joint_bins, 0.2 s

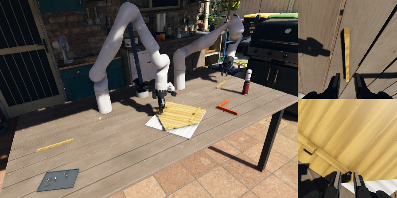R joints 58 37 18 110 -15 38 40, 355 -40 59, -2 -4 -100, 94 -34 0, 22. L joints -40 61 71 96 -54 94 17, 212 691 90, 13 -40 -91, 95 31 0, 26. Camera 1196 -535 641, -80 39 -46, 47 88 -7

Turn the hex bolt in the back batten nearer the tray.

127 130 127 128 127 126 128 66 128 128 128 128 128 128 128 77
